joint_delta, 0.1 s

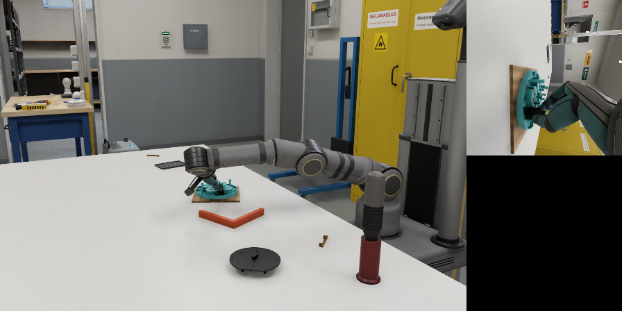R joints 4 63 -24 33 -38 106 56, 491 -237 48, -67 -14 -73, 0 -98 19, 4, tips 14 27 104, 13 50 105, 5 38 52. Torso joints 310. Base. Camera 976 930 448, -41 -88 -23, -91 42 -1

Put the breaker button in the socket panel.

R508438520572536454525496t502524490i505477489m500500500
